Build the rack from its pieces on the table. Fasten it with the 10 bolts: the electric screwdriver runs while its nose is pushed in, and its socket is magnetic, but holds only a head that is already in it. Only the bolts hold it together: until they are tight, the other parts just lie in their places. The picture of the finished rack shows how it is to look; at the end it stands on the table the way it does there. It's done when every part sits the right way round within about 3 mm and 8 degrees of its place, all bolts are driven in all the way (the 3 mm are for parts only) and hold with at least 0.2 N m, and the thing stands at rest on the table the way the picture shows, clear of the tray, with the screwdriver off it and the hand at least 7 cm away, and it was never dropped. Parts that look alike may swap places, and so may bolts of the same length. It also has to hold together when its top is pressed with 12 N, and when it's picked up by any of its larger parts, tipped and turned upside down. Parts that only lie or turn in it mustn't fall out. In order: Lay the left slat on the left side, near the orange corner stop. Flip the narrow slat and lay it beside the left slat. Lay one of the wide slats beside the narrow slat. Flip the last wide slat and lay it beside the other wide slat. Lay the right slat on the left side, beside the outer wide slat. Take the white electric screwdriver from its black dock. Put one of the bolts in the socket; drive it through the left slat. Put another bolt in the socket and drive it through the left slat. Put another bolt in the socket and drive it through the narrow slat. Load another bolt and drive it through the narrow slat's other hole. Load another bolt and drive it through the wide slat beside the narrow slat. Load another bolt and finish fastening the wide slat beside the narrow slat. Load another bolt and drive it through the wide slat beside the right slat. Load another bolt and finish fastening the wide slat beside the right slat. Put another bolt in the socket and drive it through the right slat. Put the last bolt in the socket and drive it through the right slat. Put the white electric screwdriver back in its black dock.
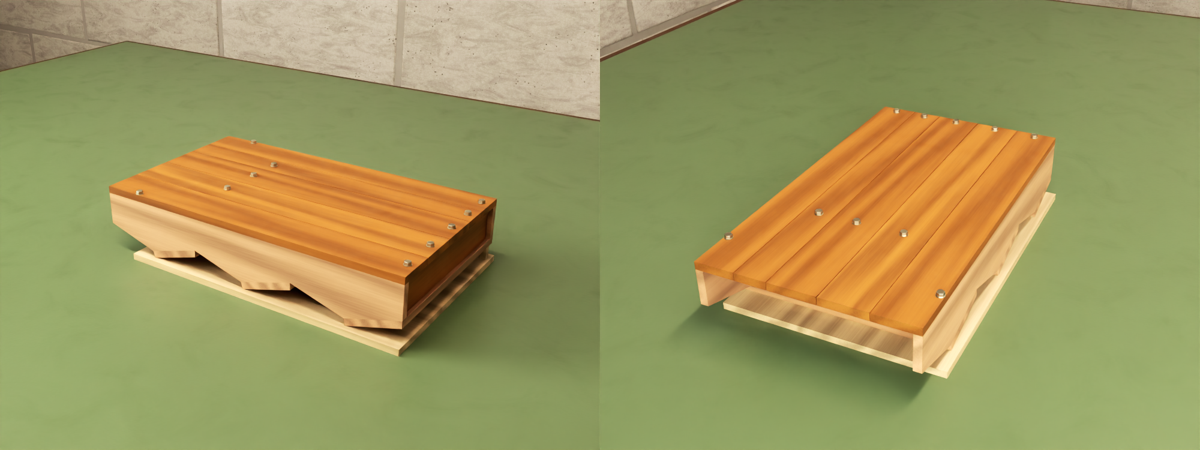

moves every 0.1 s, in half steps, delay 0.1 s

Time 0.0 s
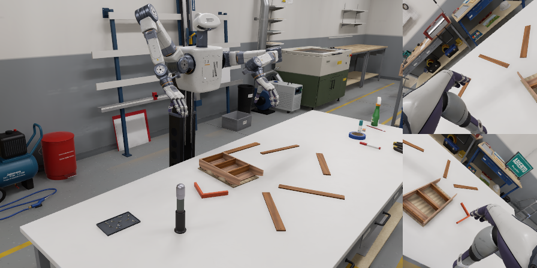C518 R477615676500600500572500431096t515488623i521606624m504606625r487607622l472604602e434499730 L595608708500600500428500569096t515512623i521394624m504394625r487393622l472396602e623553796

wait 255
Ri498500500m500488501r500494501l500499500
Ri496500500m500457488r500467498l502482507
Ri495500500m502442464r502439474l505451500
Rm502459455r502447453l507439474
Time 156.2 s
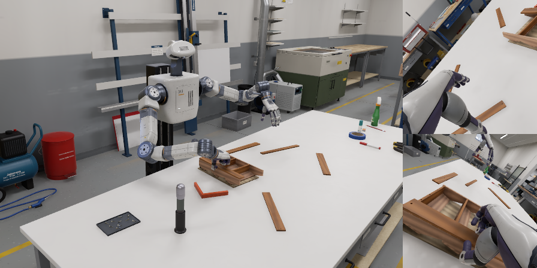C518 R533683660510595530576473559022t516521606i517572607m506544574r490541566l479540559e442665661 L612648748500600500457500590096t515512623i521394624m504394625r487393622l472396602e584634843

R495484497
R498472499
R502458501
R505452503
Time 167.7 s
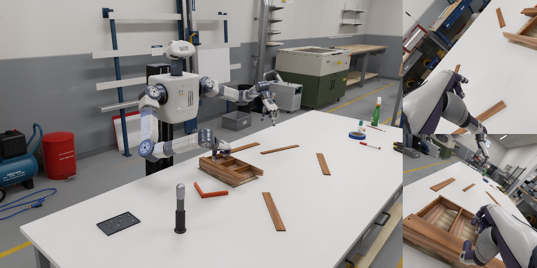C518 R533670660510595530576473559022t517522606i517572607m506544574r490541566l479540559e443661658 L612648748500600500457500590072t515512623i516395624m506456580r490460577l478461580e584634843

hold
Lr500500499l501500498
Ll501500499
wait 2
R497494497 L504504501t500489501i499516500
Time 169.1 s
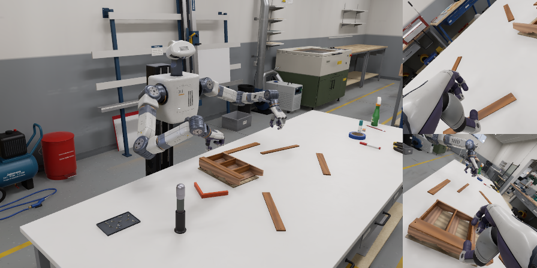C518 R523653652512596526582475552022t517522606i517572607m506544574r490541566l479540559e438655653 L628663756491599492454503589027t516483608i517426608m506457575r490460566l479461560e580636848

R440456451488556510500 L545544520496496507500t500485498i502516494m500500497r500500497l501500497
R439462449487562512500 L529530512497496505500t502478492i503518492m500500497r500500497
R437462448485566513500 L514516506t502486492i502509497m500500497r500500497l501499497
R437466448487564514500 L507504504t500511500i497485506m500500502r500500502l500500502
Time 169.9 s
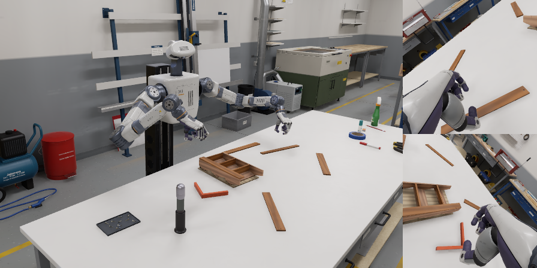C518 R499637631506600502597495477022t517522606i517572607m506544574r490541566l479540559e410641649 L636671759486598488451503587022t516479607i517427607m506457573r490460565l479461559e579640846

R472482477498530509500 Lr500500501
R483488486500518506500
R491494492
hold
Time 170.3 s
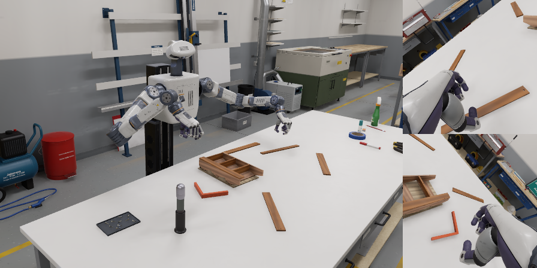C518 R494634627500600500591500459022t517522606i517572607m506544574r490541566l479540559e407636648 L636671759486598489451503587023t517480607i516427607m506457574r490460566l478461559e579640846

R500500500
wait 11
L500502500
L498514499
L493530498
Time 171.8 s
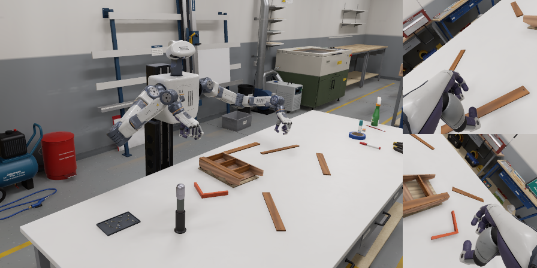C518 R494634626500600500591500459022t517522606i517572607m506544574r490541566l479540559e408636648 L637671759486598489451503587023t517480607i516427607m506457574r490460566l478461559e579640846

L488554493500502500500
L487570491
L485580492
L488574493
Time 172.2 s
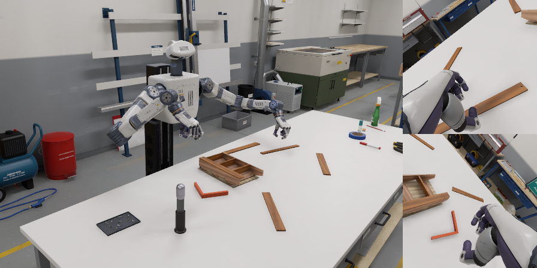C518 R494634627500600500591500459022t517522606i517572607m506544574r490541566l479540559e407636648 L635681758486598489452503588023t517480607i516427607m506457574r490460566l478461559e577644846

L488564493
L493550496
L498532499
L500518500
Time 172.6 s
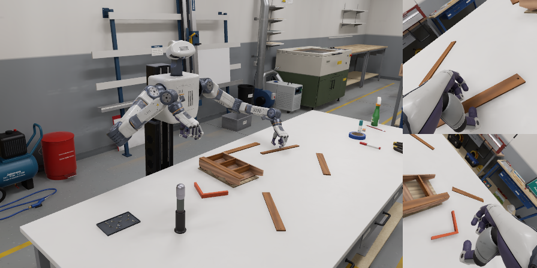C518 R494634626500600500591500459022t517522606i517572607m506544574r490541566l479540559e408636648 L632693757486598489452503588023t517480607i516427607m506457574r490460566l478461559e574649845

hold
hold
hold
hold
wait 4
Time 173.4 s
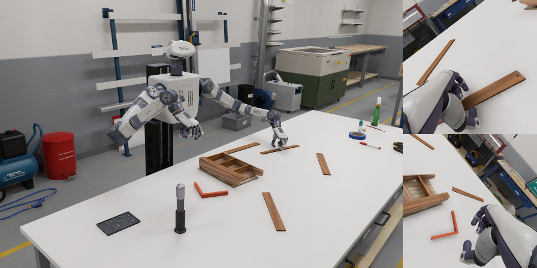C518 R494634626500600500591500459022t517522606i517572607m506544574r490541566l479540559e408636648 L632696757486598489452503588023t517480607i516427607m506457574r490460566l478461559e574650845

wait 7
L499504498
L499508498
L499510498
L500510500
L500512500
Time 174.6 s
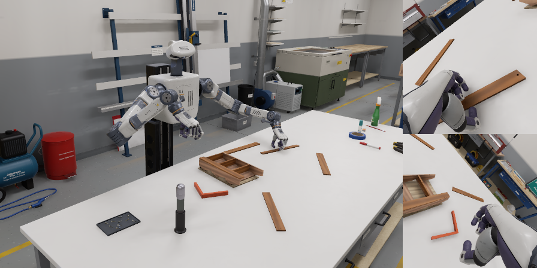C518 R494634626500600500591500459022t517522606i517572607m506544574r490541566l479540559e408636648 L632697757486598489452503588023t517480607i516427607m506457574r490460566l478461559e574651844

L500512500
L500510500
L500510500
L500500500
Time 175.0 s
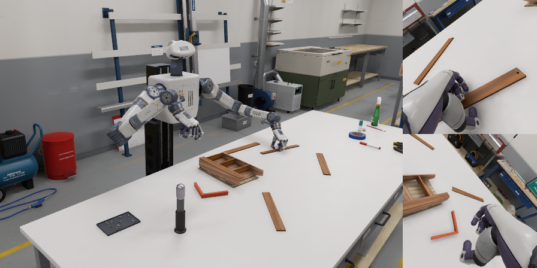C518 R494634626500600500591500459022t517522606i517572607m506544574r490541566l479540559e408636648 L632699757486598489452503588023t517480606i516427607m506457574r490460566l478461559e573652844

hold
hold
hold
hold
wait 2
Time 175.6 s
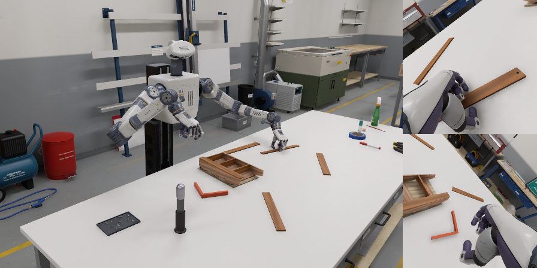C518 R494634626500600500591500459022t517522606i517572607m506544574r490541566l479540559e407636648 L632699757486598489452503588023t517480607i516427607m506457574r490460566l478461559e573652844

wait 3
Lt500498500i500502500
Lt500492498i501507498m500500498r500499498l501500499
Lt501486496i502512496m500500497r500500497l501500497
Lt502483494i503515494m500500497r500500497
Lt502487496i502512496m500500497r500500497l501500497
L500504500t501491498i501508498m500500497r500500497
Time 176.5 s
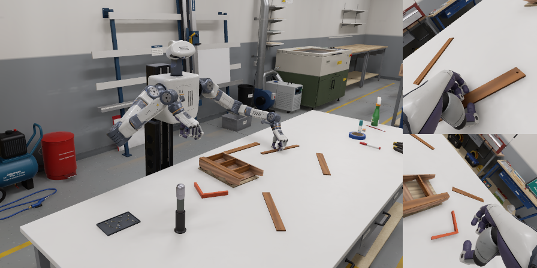C518 R494634626500600500591500459022t517522606i517572607m506544574r490541566l479540559e408636648 L632699757486598489452503588011t517472605i518434605m506457572r490460563l479461557e573652844

L500506500t500494498i500506498m500500497r500500497l500500498
L500508500t500497498i500504498m500500497r500500497l500500498
Lt500499499i500502499m500500497l500499498
Lt500501500i500501500m500500497r500499497l500499498
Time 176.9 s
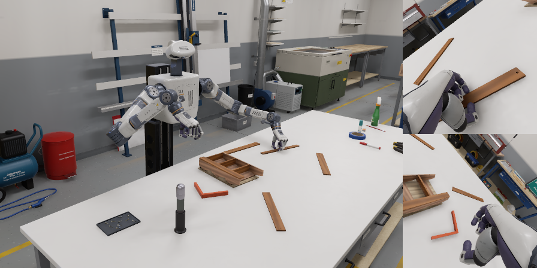C518 R493634626500600500591500459022t517522606i517572607m506544574r490541566l479540559e407636648 L632699757486598488452504588011t517471605i518434606m506457567r490460559l479461554e573652844

Lt500498499i500503499m500500497r500499498
Lt500496499i501505499m500499498l500499499
Lt501491497i502509497r500498499
L501506502t501488495i502512495m500499499l500499499
L498508501t501487495i502512494
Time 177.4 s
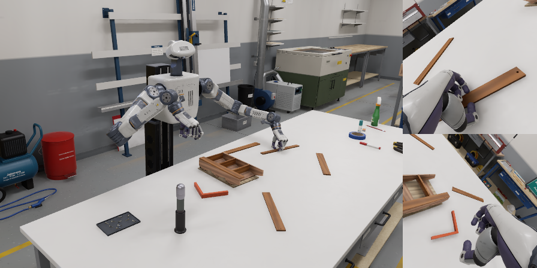C518 R493634627500600500591500459022t517522606i517572607m506544574r490541566l479540559e407636648 L632699757486598488452504588012t517471605i518434606m506455563r490458557l478459551e573652844

Lt501484493i502516493r499499499
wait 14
Rt500499500i500501500
R504500499504502499500 Lt501484493
R506498498508504498500 L498504501
R510496499515506496500 L500500500
R514494498524510495500 L500496500i503516492
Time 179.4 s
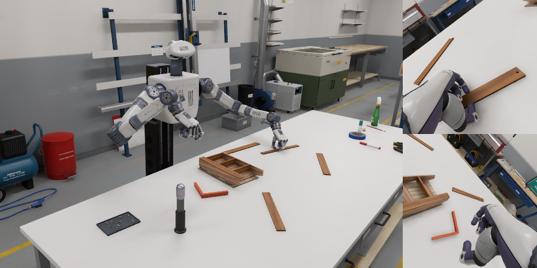C518 R494634626501600503591500458023t517521606i517573608m506544574r490541566l479540559e408636648 L632699757487598488452504588012t517471606i517434607m506455563r490457556l478459551e573652844

R518492497531514493500 L501484502
R520490496535516490500 L501472502
R522492496538518487500 L500458500
R522492496540518486500 L498448499
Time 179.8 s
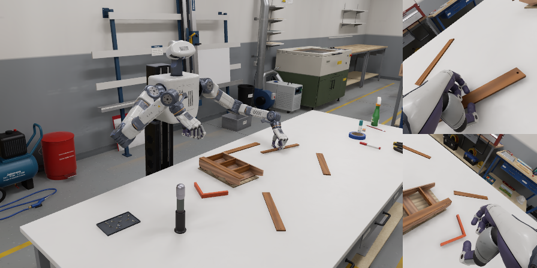C518 R497632627506598521587505451023t517521606i517573608m506544574r490541566l479540559e413637647 L632696757486598489452503588011t517471606i518435607m506455563r490457556l478459551e574650845

R522492496540518486500 L499438498
R521492494538518487500 L502434499
R521494494538518487500 L502434499
R522494496538518487500 L500436500
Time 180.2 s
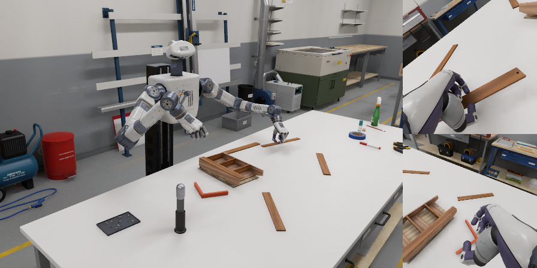C518 R502630627519587545581512442023t517521606i517573608m506544574r490541566l479540559e417640647 L632685757486598489452504588011t517471606i518435607m506455563r490457556l478459551e576646846

R522494498537518485500 L497434497499500502500
R522494496537520483500 L493434492497498505500
R520494498537520483500 L488436479495496512500
R520494498537518483500 L479442464495494518500
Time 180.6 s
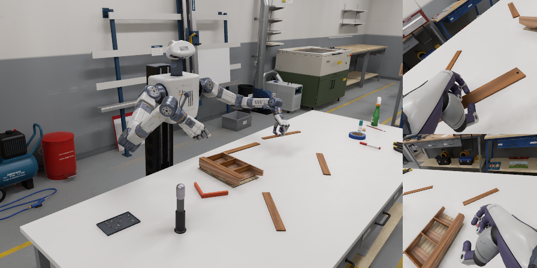C518 R507628627534571562575520437023t517521606i517573608m506544574r490541566l479540559e421644648 L632672756485598488452504587011t517471606i518435607m506455563r490457556l478459551e579641847

R521494500537518483500 L468448449493490527500
R523498500536518481500 L457452438491486534500
R521496500536518481500 L451454431490484536500
R519496501536518479500 L448454430490484536500
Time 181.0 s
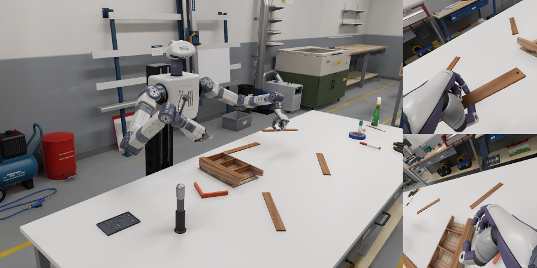C518 R512626627549549572569527434023t517521606i517573608m506544574r490541566l479540559e422649651 L626661747470594482446499584011t517471606i518435607m506455563r490457556l478459551e582642840

R519496501536518479500 L448454428488484537500
R521498500536518479500 L450456429486484537500
R523496502536518479500 L450456427486484537500
R522496504535518477500 L450458427486484537500
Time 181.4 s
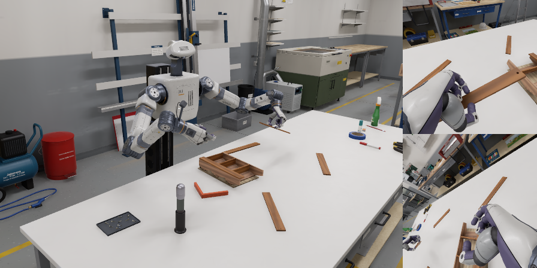C518 R516625627563524574566535433023t517521606i517573608m506544574r490541566l479540559e424657655 L615652732451582470438491578011t517471606i518435607m506455563r490457556l478459551e585645830

R522494504533518478500 L446458428486484537500
R523496506531518478500 L444458431483484536500
R526496511526514482500e523540535 L444458431483484536500
R529498521521510486500 L446460430483484536500
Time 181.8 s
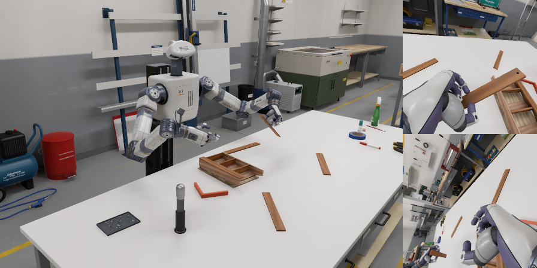C518 R521623628573498568563540434023t517521606i517573608m506544574r490541566l479540559e427665662 L604643718436564457433482572011t517471606i518435607m506455563r490457556l478459551e586649821

R533498528512506492500 L448462430483484536500
R535500534505504496500 L446464428483482536500
R538498537 L444464431483482534500
R541498540 L444464429481484535500
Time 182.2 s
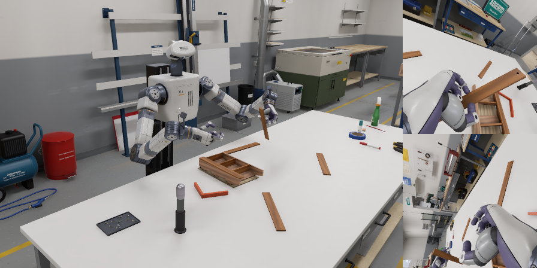C518 R527622632576486563562543435023t517521606i517573608m506544574r490541566l479540559e430670667 L593635703429542444431473567011t517471606i518435607m506455563r490457556l478459551e584655812

R541498542 L446464428480484533500e471538438
R541500542 L445462426481484535500
R541500542 L443460427481484535500
R541502542 L441460427478484533500
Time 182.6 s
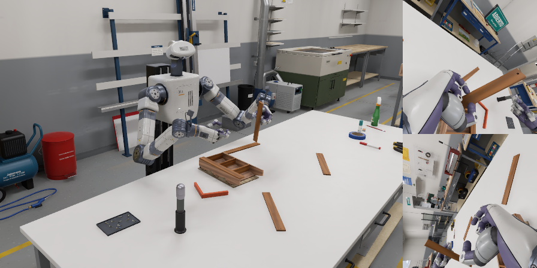C518 R535622640576486563562543434023t517521606i517573608m506544574r490541566l479540559e434672669 L582626689429517432431466563011t517471606i518435607m506455563r490457556l478459551e579662800

R544502545 L445462433480484531500
R548504549 L451468439483486528500
R551500552502500499500 L464474454485488521500
R551500554 L476482467490492515500
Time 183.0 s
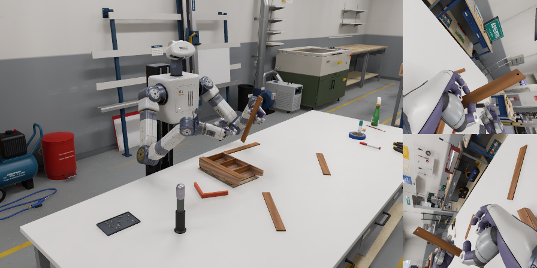C518 R544622649576486563562542434023t517521606i517573608m506544574r490541566l479540559e440673671 L572618675435493424432459561011t517471606i518435607m506455563r490457556l478459551e571668786

R551500554 L487490483494494508500
R551500552e542510523
R547502547
R541500542 L500498500
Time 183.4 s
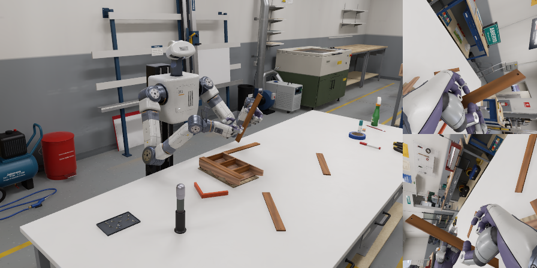C518 R554622660576485563562543435023t517521606i517573608m506544574r490541566l479540559e447675674 L569615670439485422433458561011t517471606i518435607m506455563r490457556l478459551e567670781

R530500531
R519500522
R509500510
hold
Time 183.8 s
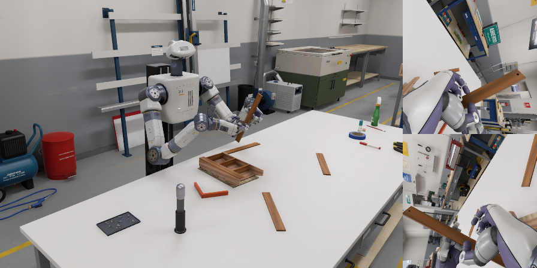C518 R560622666576485563562543435023t517521606i517573608m506544574r490541566l479540559e453676677 L569615670439485422433458561011t517471606i518435607m506455563r490457556l478459551e567670781

hold
hold
R500500500
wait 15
R503500503
R508500506
R515496510501500498500
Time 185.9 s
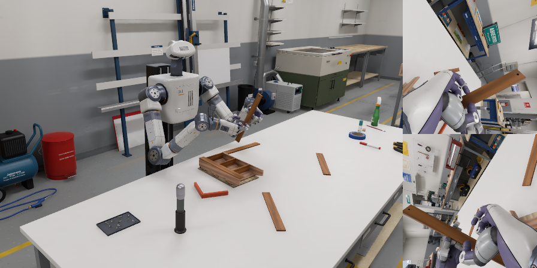C518 R561622667576485563562543435023t517521606i517573608m506544574r490541566l479540559e453676678 L569615670439485422433458561011t517471606i518435607m506455563r490457556l478459551e567670781

R521494515
R524494518503500497500
R522496519503500497500e511498503
R520498517e503496495
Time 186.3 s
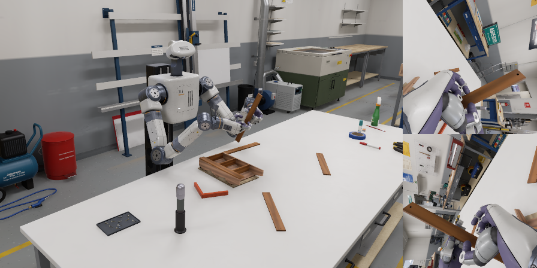C518 R565621670576483563563543435023t517521606i517573608m506544574r490541566l479540559e456676679 L569615670439485422433458561011t517471606i518435607m506455563r490457556l478459551e567670781

R512498511501500498500e497494488
R507498508
R503498503
hold
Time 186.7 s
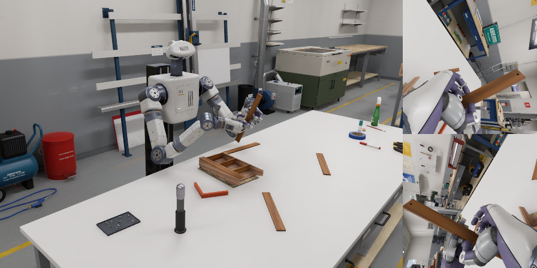C518 R568620672576481563564543436023t517521606i517573608m506544574r490541566l479540559e457675678 L569615670439485422433458561011t517471606i518435607m506455563r490457556l478459551e567670781

hold
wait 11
R506500505
R509500508
R511498509501498498500
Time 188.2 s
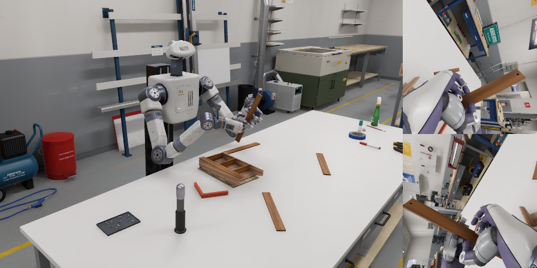C518 R568620673576481563564542436023t517521606i517573608m506544574r490541566l479540559e457675678 L569615670439485422433458561011t517471606i518435607m506455563r490457556l478459551e567670781

R510498507t500502500i500499500
Rt500505499i500495498m500500499r500500499
R502500501t501511497i502489496m500500497r500500497l500500498
Rt501515495i502485494
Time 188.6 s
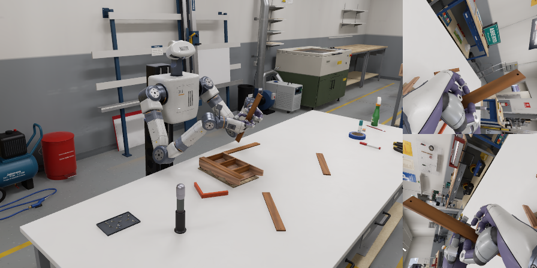C518 R570620674575480563565542437018t517524606i517570606m506544573r490541565l479540559e459675679 L569615670439485422433458561011t517471606i518435607m506455563r490457556l478459551e567670781

Rt501511497i501490497m500500497r500500497l501500497
R500500500t502513496i502490497m500500497r500500497
Ri502490496m500500497l500500498
Rt502516493i502486494m500500497r500500497l500500498
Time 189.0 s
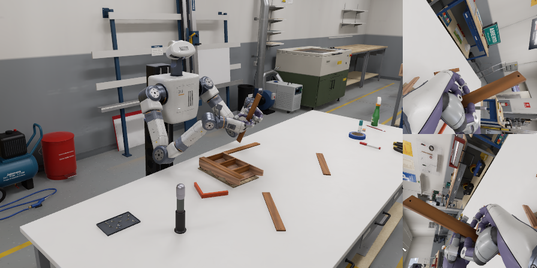C518 R570620674575480563565542437012t517528606i518565606m506544569r490541561l480540556e459675679 L569615670439485422433458561011t516471606i518435607m506455563r490457556l478459551e567670781

Rt502517493i502485494m500500497l500500498
Rm500500497r500501497l500501498
Rt502517492i503485493m500500497l500501498
Rr500501498
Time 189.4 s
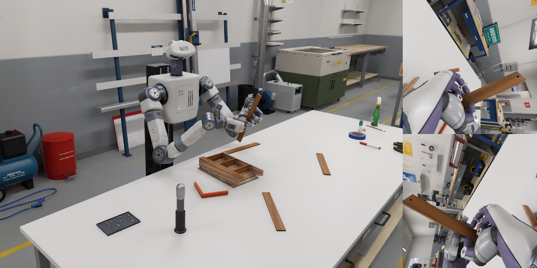C518 R570620674575480563565542437012t517528607i518565607m506544565r490541558l479540553e459675679 L569615670439485422433458561011t516471606i518435607m506455563r490457556l478459551e567670781

Rm500501498r500501498l500501498
hold
Rr500501499
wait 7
Lt501490496i502510496
Lt500498499i500502499
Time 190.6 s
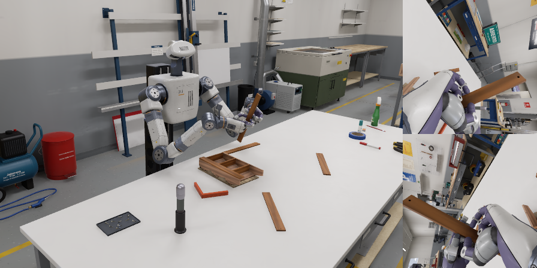C518 R570620674575480563565542437012t517528607i518565607m506545563r490543556l479542551e459675679 L569615670439485422433458561011t516471606i518435607m506455563r490457556l478459551e567670781

Lt500502500i500498500
Lt499504500i499496500
Ri502485492 Lt499508501i499492500m500500502r500501501l500501501
Lt500507501i499492500m500501505r500500503l500501504
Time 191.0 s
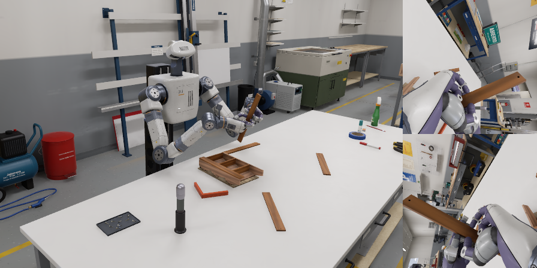C518 R570620674575480563565542437012t517528607i518565607m506545563r490543556l479542551e459675679 L569615670439485422433458561016t516474606i517431607m506455563r490457556l478459551e567670781

Lt501504500i500496500m500500506r500501504l500501503
Lm500500506r500502507l501501505
Lm500500505l501501504
Lm500501504r500501505l501501504
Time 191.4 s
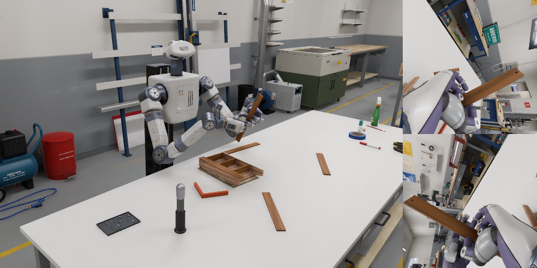C518 R570620674575480563565542437012t518528607i518565607m506545563r490543556l479542551e459675679 L569615670439485422433458561024t516479607i517426607m506456570r490459561l478460555e567670781

hold
L501500502
L504500505m500500501
L507500508
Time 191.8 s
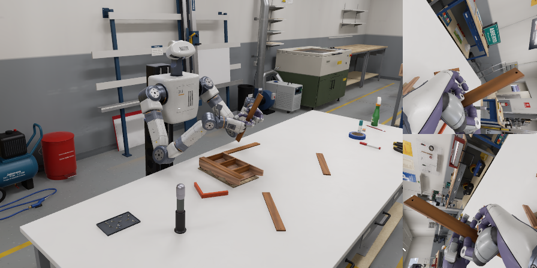C518 R570620674575480563565542437012t518528607i518565607m506545563r490543556l479542551e459675679 L569615670439485422433458561023t516480607i517426607m506457574r490460566l479461559e567670781

Rt501517491 L513500515
L521500523
L531500535
L545500547
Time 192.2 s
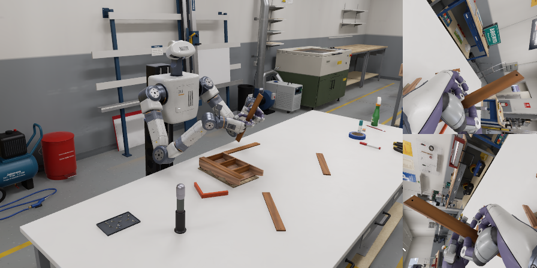C518 R570620674575480563565542437012t517528607i518565607m506545563r490543556l479542551e459675679 L571615673439485422433458560023t516480607i517426607m506457574r490460566l479461559e568670784

L555500561
L567498574
L573496585
R500500500498498501500 L572496589
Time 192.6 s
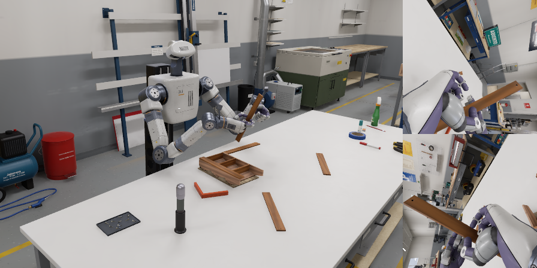C518 R570620674575480563565542437012t517528607i518565607m506545563r490543556l479542551e459675679 L581615684439485422433458560023t516480607i517426607m506457574r490460566l479461559e572669794

R499502498492492502500 L566498591501502498500
R497506497483484505500 L557500588504504493500
R494510493473476508500 L547502582512510484500
R489512491461464509500 L538508574519516472500
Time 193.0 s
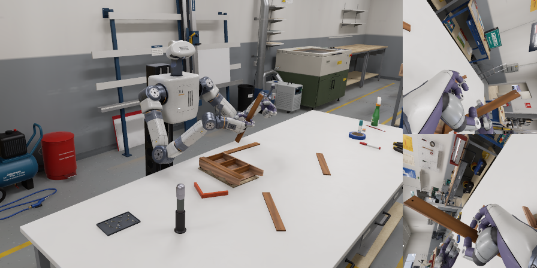C518 R570621674572485568567540438012t517528607i518565607m506545563r490543556l479542551e458673676 L594614702438487422432458561023t516480607i517426607m506457574r490460566l479461559e575666809

R488514489452456508500 L532512568526522461500
R488516489447452505500 L527518559534526451500
R489518491446452501500 L523518552536530444500
R487518491443450496500 L521518550535530442500
